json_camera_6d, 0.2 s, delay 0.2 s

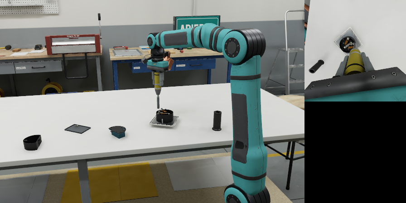R 31 -99 1517, 3 95 32, -76 -19 62, 36. Camera 607, -2 -95 -32
{"arm": {"position": [0.031, -0.099, 1.517], "rotation": [-0.653, 0.259, -0.712, -0.757, -0.190, 0.625], "gripper": 0.036}}

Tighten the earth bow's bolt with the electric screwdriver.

{"arm": {"position": [0.036, -0.094, 1.514], "rotation": [-0.652, 0.258, -0.713, -0.757, -0.187, 0.626], "gripper": 0.026}}
